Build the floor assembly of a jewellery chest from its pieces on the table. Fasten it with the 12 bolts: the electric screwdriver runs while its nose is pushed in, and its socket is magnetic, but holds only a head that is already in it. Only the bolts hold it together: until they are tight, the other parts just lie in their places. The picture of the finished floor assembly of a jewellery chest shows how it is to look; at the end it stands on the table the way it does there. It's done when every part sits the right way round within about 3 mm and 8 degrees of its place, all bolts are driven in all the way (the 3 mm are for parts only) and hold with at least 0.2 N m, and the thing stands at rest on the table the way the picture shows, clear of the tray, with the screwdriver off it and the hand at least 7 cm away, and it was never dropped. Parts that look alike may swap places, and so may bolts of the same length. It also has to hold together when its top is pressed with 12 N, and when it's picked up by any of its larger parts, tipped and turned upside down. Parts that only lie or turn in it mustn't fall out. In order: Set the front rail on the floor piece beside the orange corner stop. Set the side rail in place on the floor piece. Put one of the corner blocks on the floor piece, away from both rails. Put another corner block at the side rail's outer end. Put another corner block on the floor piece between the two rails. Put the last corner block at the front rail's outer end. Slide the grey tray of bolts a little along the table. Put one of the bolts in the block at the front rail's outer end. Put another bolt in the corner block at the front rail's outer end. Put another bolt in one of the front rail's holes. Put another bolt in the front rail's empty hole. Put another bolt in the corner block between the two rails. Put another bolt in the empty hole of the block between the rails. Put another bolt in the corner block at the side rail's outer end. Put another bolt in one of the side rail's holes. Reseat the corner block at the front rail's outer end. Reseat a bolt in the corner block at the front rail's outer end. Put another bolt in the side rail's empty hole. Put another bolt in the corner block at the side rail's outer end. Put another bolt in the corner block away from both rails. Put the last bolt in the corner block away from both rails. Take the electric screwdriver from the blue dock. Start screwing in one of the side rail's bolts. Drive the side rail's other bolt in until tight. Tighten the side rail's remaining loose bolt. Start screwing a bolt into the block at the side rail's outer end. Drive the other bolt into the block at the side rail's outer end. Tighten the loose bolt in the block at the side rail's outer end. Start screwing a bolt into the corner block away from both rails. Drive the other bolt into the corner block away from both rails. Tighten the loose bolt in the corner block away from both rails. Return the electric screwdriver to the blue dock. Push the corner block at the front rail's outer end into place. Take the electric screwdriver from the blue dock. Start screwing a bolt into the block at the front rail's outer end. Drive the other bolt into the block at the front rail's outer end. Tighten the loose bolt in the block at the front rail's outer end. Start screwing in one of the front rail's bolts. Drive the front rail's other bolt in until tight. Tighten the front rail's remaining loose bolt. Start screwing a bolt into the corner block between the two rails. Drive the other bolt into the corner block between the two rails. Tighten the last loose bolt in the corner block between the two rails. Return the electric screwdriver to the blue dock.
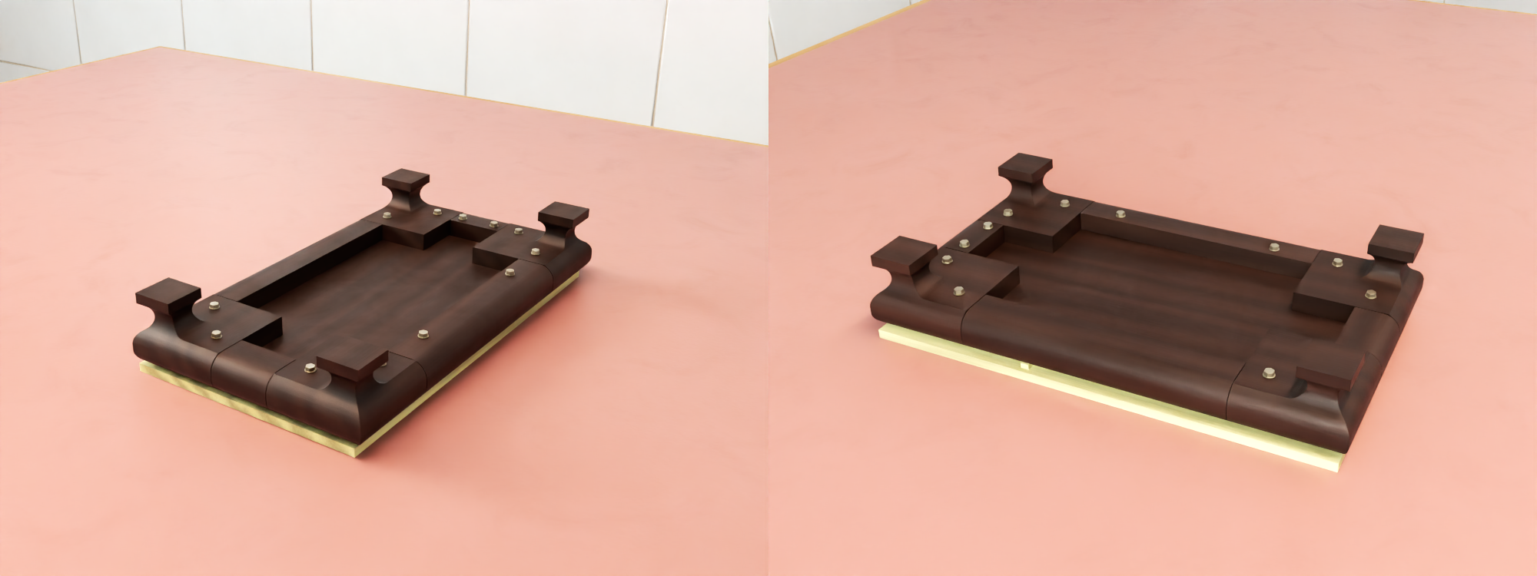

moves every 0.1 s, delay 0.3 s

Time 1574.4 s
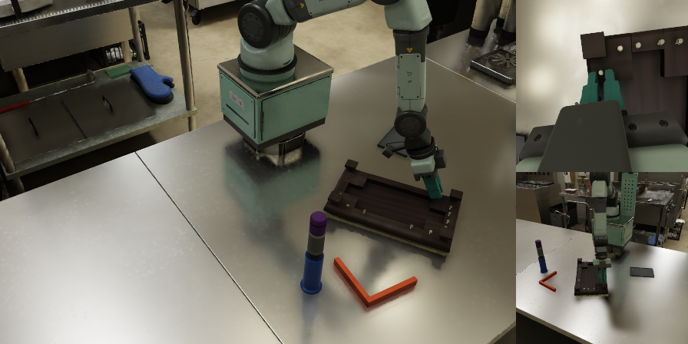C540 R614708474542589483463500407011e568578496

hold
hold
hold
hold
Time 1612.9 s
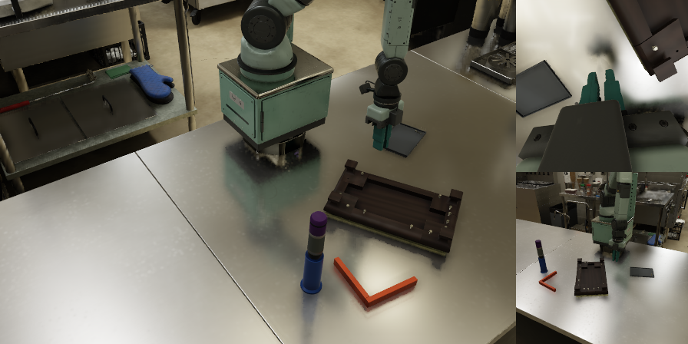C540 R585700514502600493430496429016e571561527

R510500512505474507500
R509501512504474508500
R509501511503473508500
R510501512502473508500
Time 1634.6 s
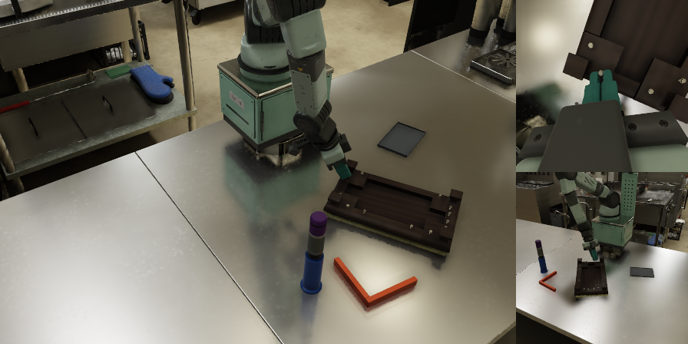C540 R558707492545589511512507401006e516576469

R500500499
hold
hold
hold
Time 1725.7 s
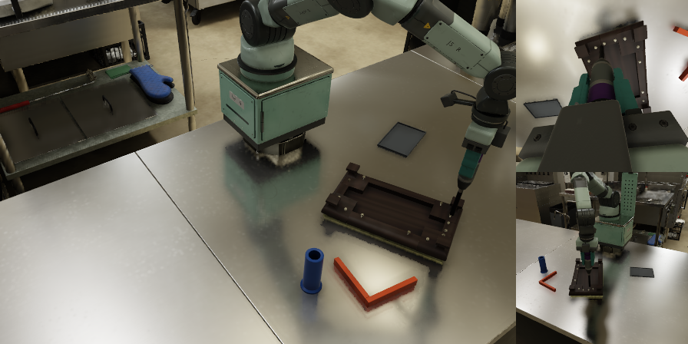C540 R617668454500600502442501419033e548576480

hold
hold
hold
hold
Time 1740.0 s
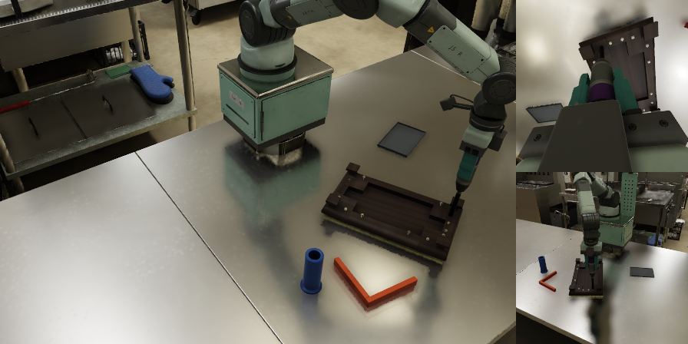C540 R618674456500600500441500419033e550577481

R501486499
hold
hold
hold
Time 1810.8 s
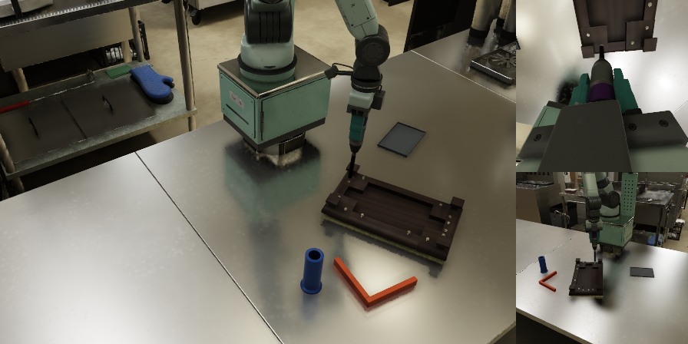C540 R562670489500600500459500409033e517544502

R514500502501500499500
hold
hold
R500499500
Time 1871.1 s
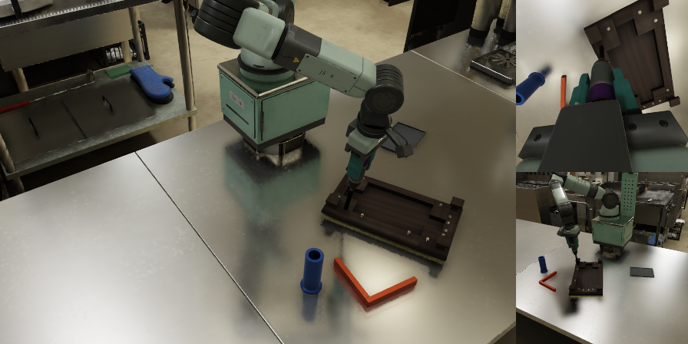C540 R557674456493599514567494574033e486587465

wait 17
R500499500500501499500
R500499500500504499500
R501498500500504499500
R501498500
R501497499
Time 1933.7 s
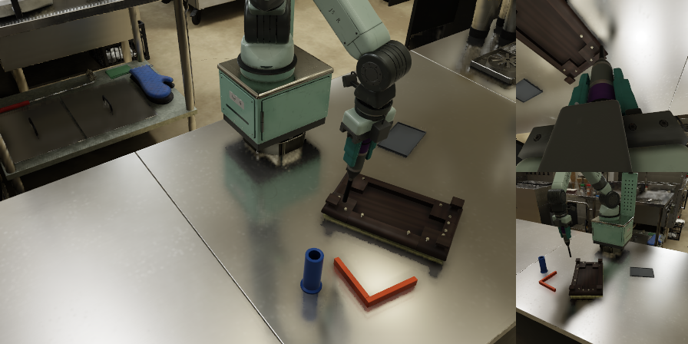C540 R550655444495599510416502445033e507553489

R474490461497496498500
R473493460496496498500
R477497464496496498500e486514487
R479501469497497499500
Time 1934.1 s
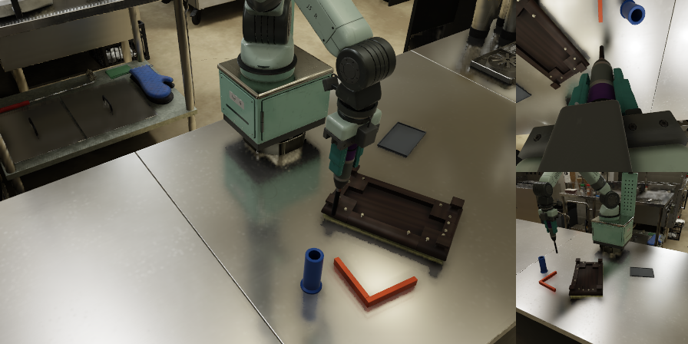C540 R539649427497600505420501440033e501555486

R485504477497498499500
R492504486498498499500
R496503493
hold
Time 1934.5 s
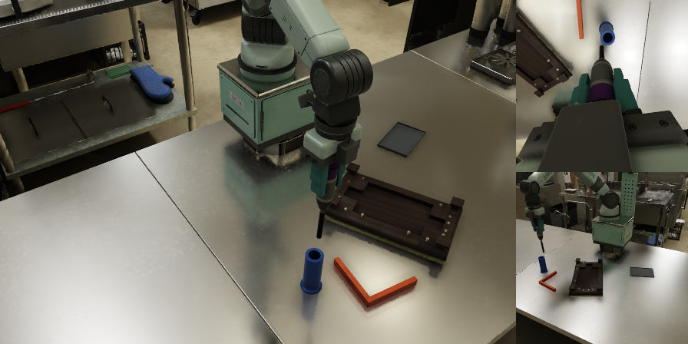C540 R531649414500600501423500437033e496561481

hold
R500499500
hold
hold
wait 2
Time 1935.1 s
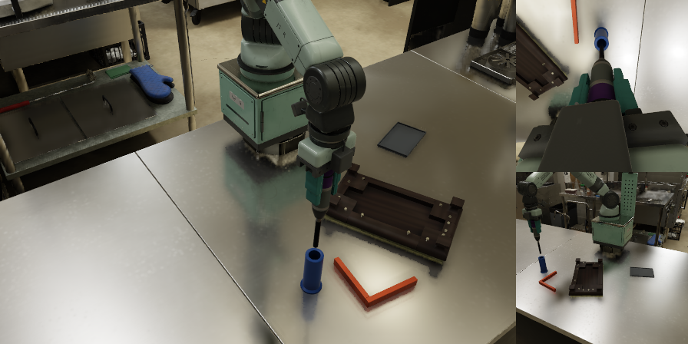C540 R529650412500600500423500436033e496562480

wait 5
R500501500
R500504500
R500509500
R500513500
R500516500
R500518500
R500522500
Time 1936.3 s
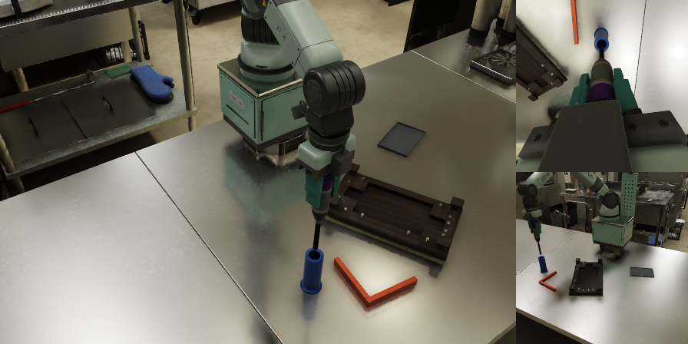C540 R529653412500600500423500436033e496563478

R500525500
R500527500
R500528500
R501527500e499514490
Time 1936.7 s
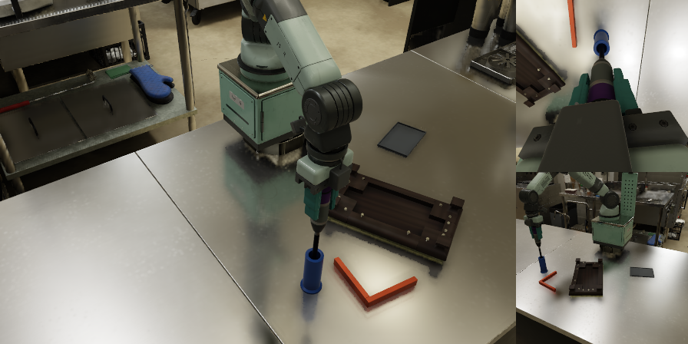C540 R530663412500600500423500436033e496567475

R500524500
R500518500
R500513500
R500509500
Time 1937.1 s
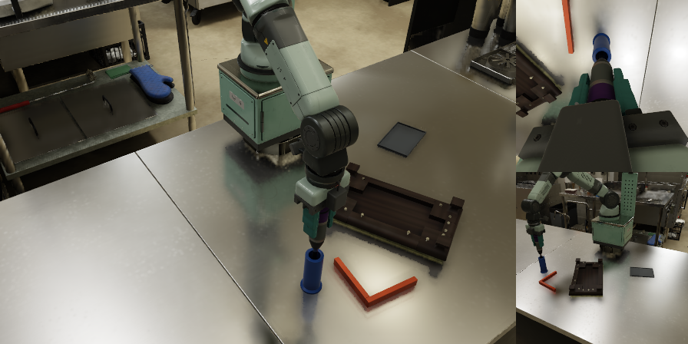C540 R530676411500600500423500436033e496573471

R500506500
R500503500
R500502500
hold
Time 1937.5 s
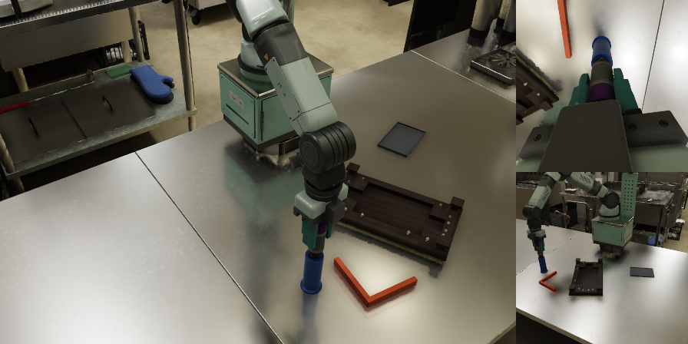C540 R530681412500600500423500436033e497576469

hold
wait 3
R501501500500500500525
hold
hold
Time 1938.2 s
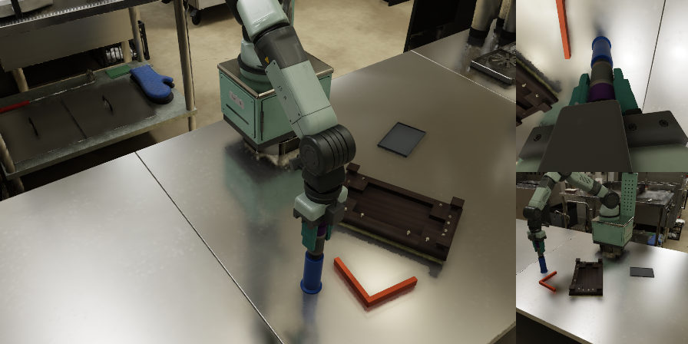C540 R530682412500600500423500436033e497576469

R499500500
hold
hold
R500498500
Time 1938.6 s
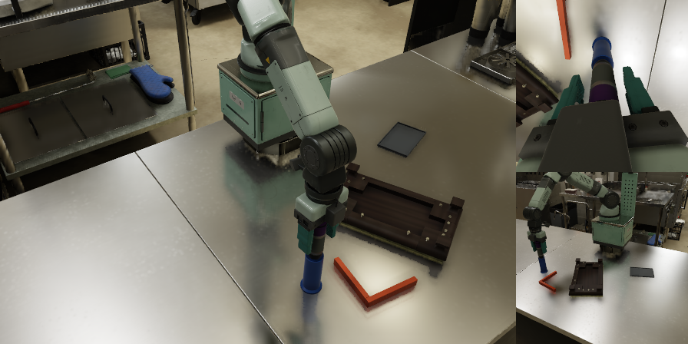C540 R530682412500600500423500436058e497576469

R500494500
R500488500500500500504
R500481500
R500474500500500500508
R501467500
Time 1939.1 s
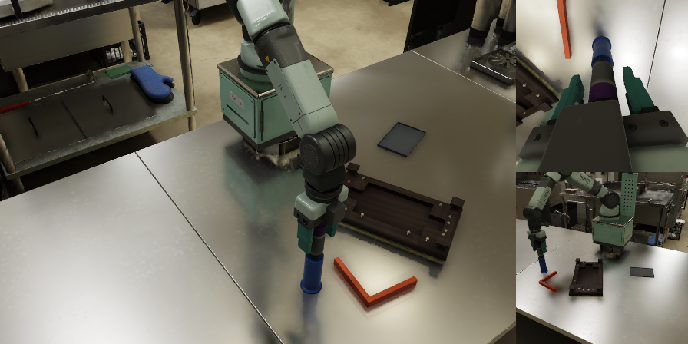C540 R530680412500600500423500436058e497574470

R501465502500500500504
R500464505
R499464508500500500505e495482516
R498463513
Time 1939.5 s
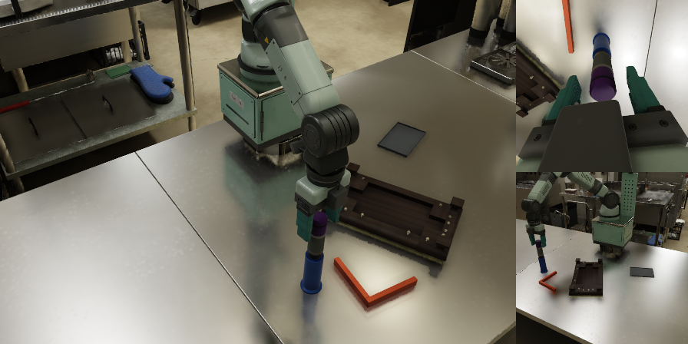C540 R530668412500600500423499436071e497567475

R497466515500500500503
R497469515
R498476513
R498484510501500500500
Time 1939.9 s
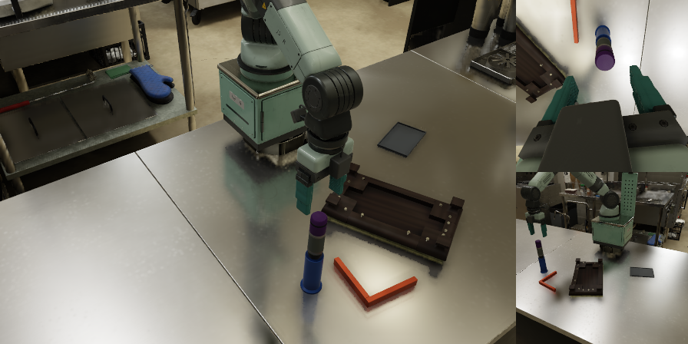C540 R529652416500600499423499436079e495558484

R499491506
hold
R500499500500500500504
hold
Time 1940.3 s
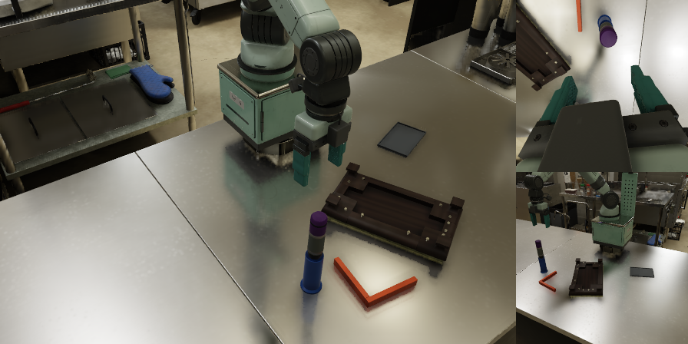C540 R528642421500600500423500436079e494553489

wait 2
R500500500500500500504
R500500500500500500504
hold
R500500500500500500497
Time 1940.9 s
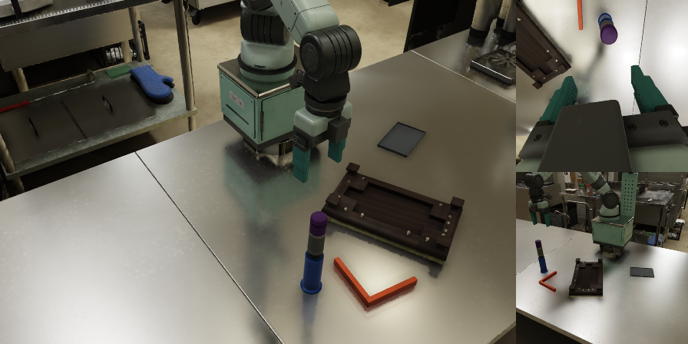C540 R528642421500600500423500436082e494553489

hold
hold
hold
hold
hold
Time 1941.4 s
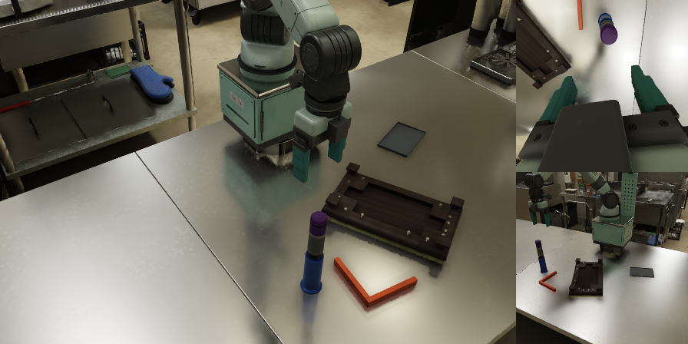C540 R528642421500600500423500436080e494553489

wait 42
R500500501500501500503
R501500504500503500500
R503501509500506500490
R507504518500511500500
R511507526500517500469
R513513533500522500500
R514519537500524500477
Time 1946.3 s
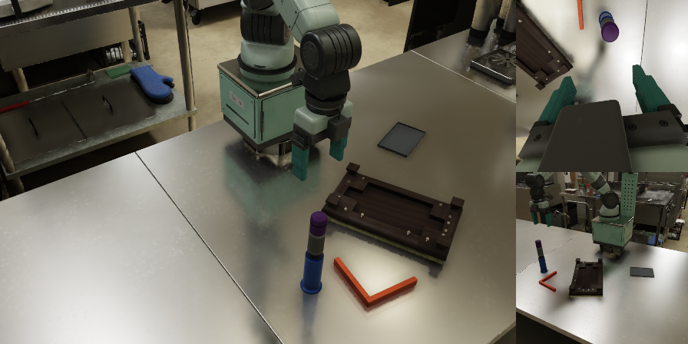C540 R529642424500600500419500441076e496551492

R514524538500525500500
R515526538500525499478
R514528536500524499500e511497505
R513529533501522500489
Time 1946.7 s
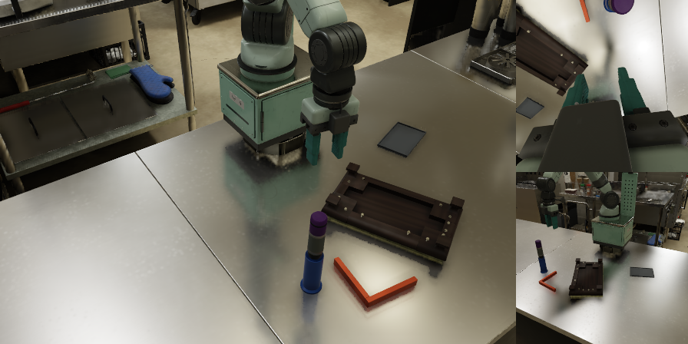C540 R535649439500600499404499471033e501545499

R513531532501521500500
R512534532500521500500
R511536529500519500500
R510538527500517500500
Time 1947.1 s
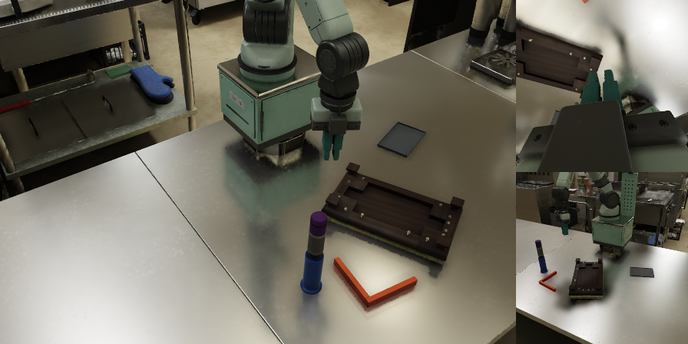C540 R540662455500600500400500506005e508545500

R509539523500515500500
R508541521500514500504
R506539516500511500504
R504537513500508500500
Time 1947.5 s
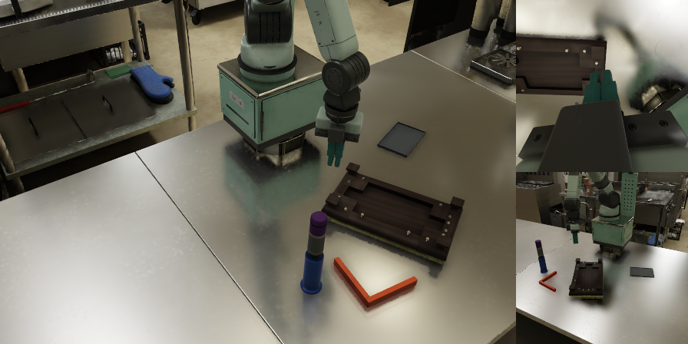C540 R545678467500600500406500534005e520549495

R503531508500505500500
R502525505500503499500
R501516502
R500510501499500500503
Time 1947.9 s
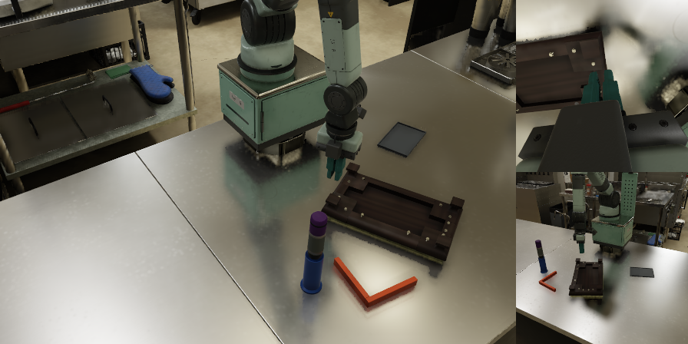C540 R547697474500600500412500548008e534559488

R500504500499500500503
R500501500500500500503
R500500500500500500495
hold
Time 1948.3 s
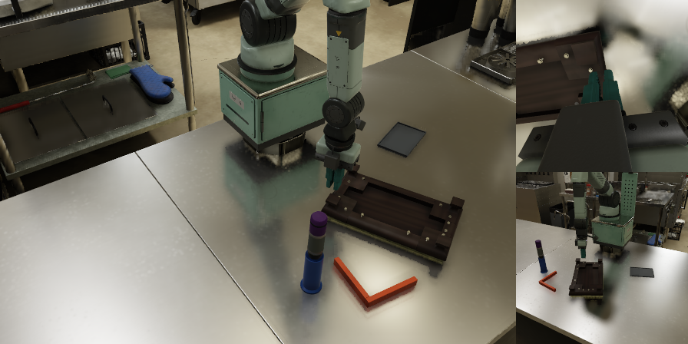C540 R548702475501600500413501549012e538563486

hold
hold
hold
hold
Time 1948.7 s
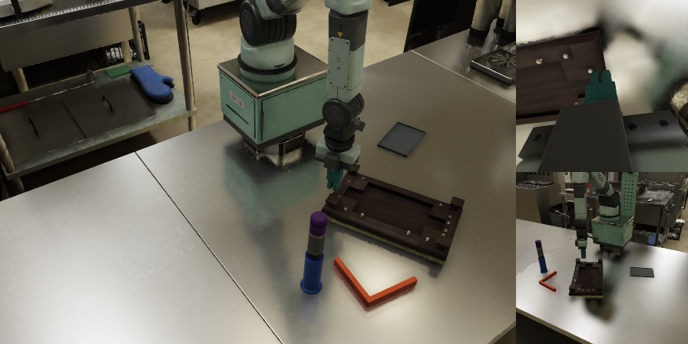C540 R547702475501600500413501549003e538563486

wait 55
R500502500
R499504500
R499507500
R500510500500500501500
R500510501
R500509500
R500507500
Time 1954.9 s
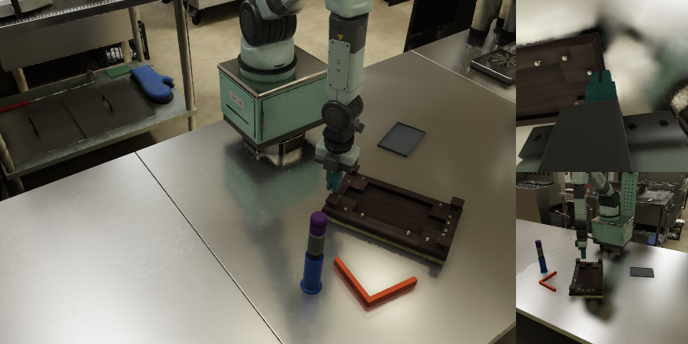C540 R547704475500600500413501549003e540565485

R500504500
R500502500
R500502500
R500502500
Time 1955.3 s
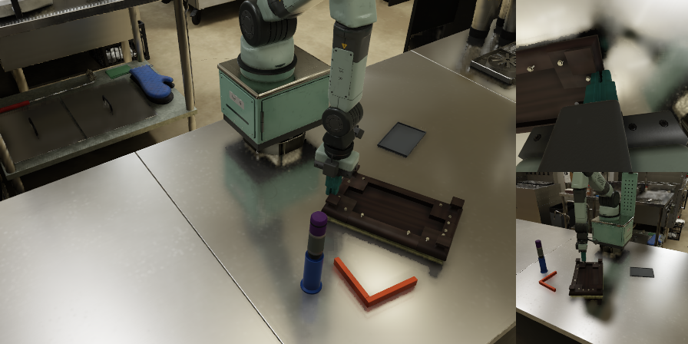C540 R547708475500600500413500549003e542568484

hold
R500501500
R500502500
hold
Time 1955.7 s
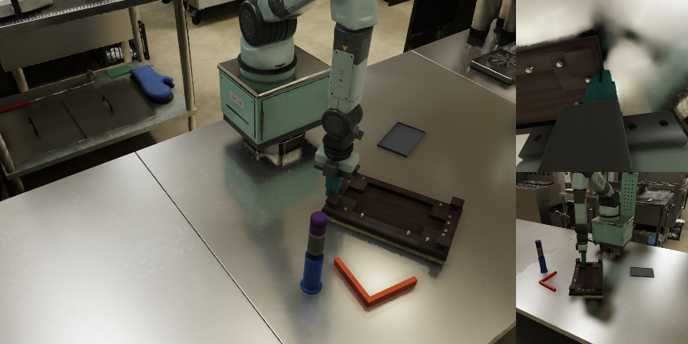C540 R547708475500600500413500549003e543569483

R500502500
R500503500
hold
hold
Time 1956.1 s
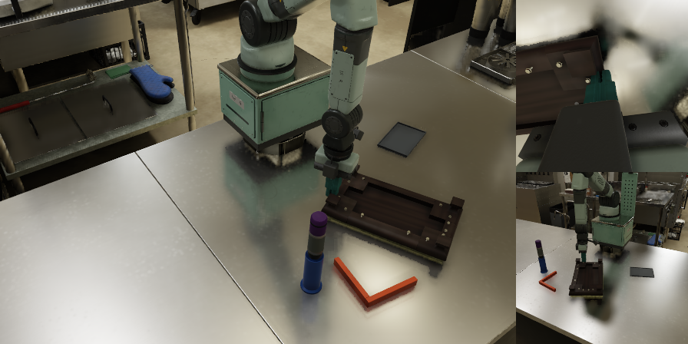C540 R547709475500600500413500549003e543569483

hold
hold
hold
hold
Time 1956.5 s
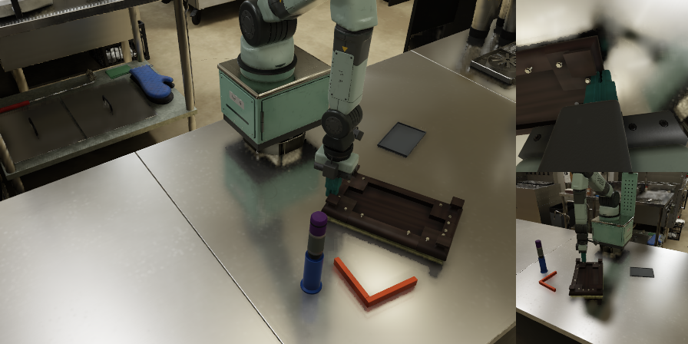C540 R547709475500600500413500549003e543569483

hold
hold
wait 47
R500503499
hold
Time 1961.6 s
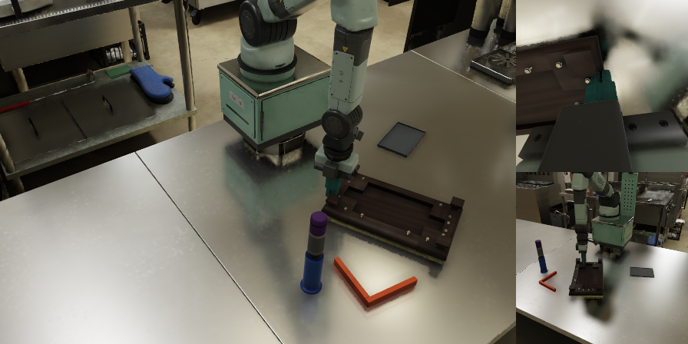C540 R547709475500600500413500549003e543569483

hold
hold
R500504499
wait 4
R500504499
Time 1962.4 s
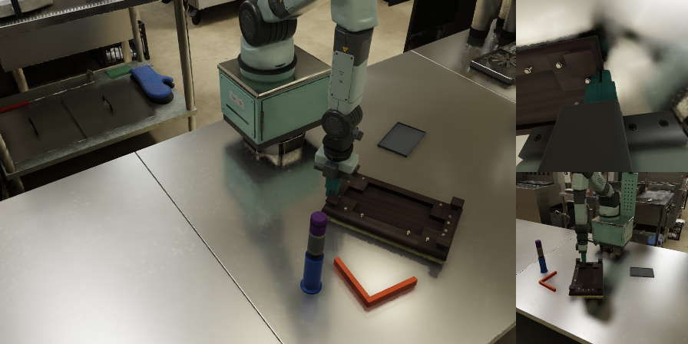C540 R547709475500600500413500549003e543569483

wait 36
R500505499
hold
hold
R500506499
hold
hold
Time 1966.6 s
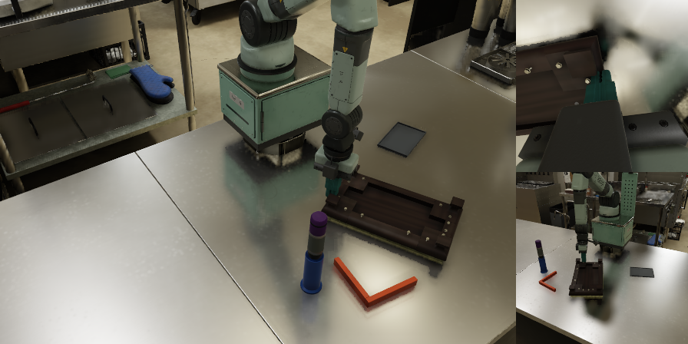C540 R547709475500600500413500549003e543569483

hold
R500506500
hold
hold
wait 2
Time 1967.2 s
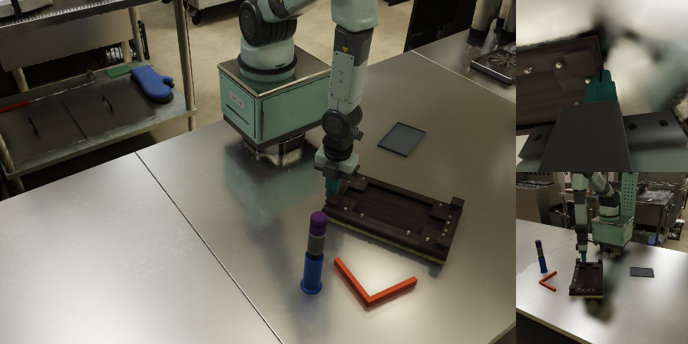C540 R547709475500600499413500549003e543569483

hold
hold
hold
hold
hold
hold
hold
hold
R500506499
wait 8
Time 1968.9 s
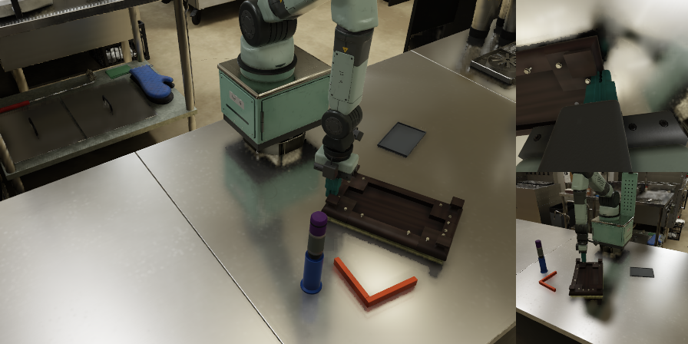C540 R547709475500600500413500549003e543569483

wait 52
R500506499
hold
hold
hold
R501507499
hold
hold
hold
hold
hold
R500508499
hold
hold
hold
hold
hold
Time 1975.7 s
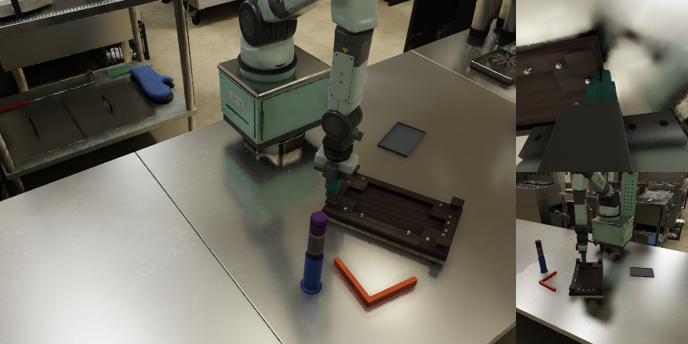C540 R547709475500600500413500549003e543569483

hold
hold
hold
hold
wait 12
